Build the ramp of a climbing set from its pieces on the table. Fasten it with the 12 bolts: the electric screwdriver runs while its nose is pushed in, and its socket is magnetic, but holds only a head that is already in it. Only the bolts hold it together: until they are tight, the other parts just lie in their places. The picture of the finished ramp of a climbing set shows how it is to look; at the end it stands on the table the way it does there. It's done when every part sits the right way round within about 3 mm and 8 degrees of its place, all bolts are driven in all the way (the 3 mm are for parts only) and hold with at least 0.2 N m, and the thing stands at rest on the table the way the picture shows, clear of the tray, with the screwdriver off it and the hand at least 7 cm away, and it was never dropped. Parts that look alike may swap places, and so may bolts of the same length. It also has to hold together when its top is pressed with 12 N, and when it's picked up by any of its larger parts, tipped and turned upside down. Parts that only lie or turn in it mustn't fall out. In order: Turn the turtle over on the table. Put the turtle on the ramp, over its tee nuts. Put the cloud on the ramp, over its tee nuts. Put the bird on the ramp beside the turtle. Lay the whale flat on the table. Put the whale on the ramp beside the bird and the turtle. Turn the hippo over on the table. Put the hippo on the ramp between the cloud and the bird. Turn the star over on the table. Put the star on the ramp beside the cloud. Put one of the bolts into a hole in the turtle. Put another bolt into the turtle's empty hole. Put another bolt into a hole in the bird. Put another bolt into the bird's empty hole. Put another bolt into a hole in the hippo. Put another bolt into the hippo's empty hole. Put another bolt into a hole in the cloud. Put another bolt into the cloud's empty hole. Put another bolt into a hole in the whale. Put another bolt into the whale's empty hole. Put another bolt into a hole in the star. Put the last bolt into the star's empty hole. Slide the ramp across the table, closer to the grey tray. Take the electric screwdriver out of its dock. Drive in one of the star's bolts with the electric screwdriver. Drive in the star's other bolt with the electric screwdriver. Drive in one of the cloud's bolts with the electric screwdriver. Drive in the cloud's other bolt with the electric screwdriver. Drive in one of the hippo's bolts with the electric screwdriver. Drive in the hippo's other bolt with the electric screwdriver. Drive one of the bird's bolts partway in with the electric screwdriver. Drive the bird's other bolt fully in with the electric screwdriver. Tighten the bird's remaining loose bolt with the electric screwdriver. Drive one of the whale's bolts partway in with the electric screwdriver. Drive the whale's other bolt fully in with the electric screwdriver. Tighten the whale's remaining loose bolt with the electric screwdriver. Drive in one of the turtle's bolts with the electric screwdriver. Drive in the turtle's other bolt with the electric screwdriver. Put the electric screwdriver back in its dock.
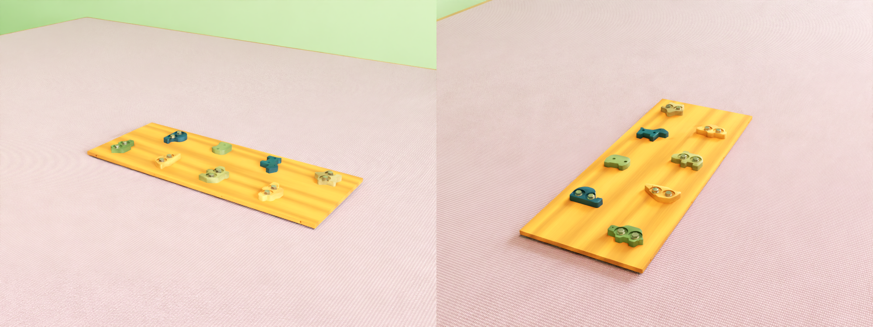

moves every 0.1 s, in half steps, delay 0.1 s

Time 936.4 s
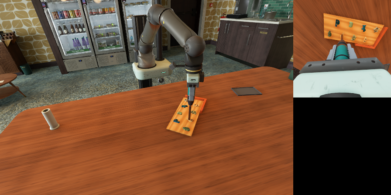C532 R546596395503600500523499597033e514511476

hold
hold
hold
hold
hold
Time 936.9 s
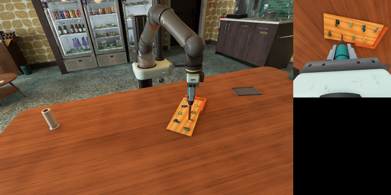C532 R546596395503600500523499597033e514511476

hold
hold
hold
hold
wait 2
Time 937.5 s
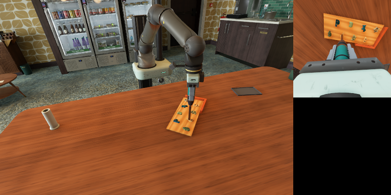C532 R546596395503600500523499597033e514511476

hold
R501516502
R501512502
R502506503
R502500503
R496498500503502494500
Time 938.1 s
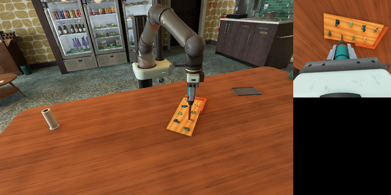C532 R546595395503600499523500597033e514510476

R487502498505502485500
R475504496509500476500
R467506496511500471500
R464508493511500468500
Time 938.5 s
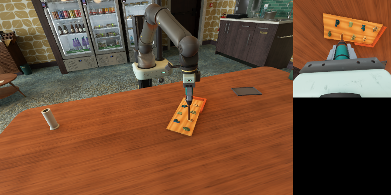C532 R543595394513599502523495597033e508510475

R464510491511500468500
R466512490512498470500
R467512491511498471500
R476502495507500480500
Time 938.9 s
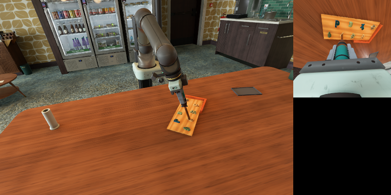C532 R535597392537593510521482596033e494515470

R487486498
R496476500508516509500
R501480502514540520500
R507488505516560528500
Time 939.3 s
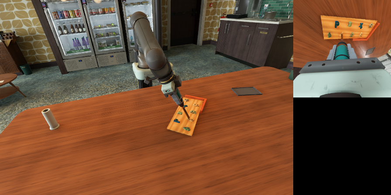C532 R531595391543590512524476594033e490516469

R510492506517572534500
R511490507516576532500
R511490507511578531500
R511490507506580531500
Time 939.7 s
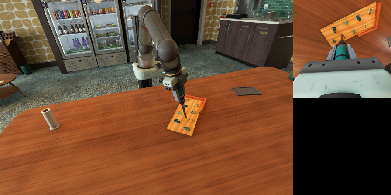C532 R533593392526596506572477565033e502510474

R512492509503582529500
R508492507500572523500
R506492506497556518500
R504496502497534511500
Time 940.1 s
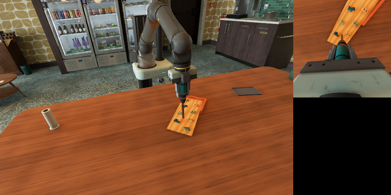C532 R535591394508600499598492518033e514507479

R503496501499514505500
hold
hold
hold
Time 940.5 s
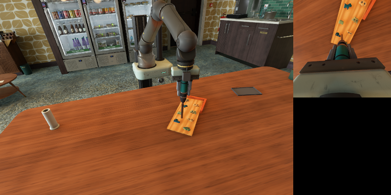C532 R536591394500600497600500497033e518507481

hold
hold
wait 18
R496500500499500503500
R491500501496500514500
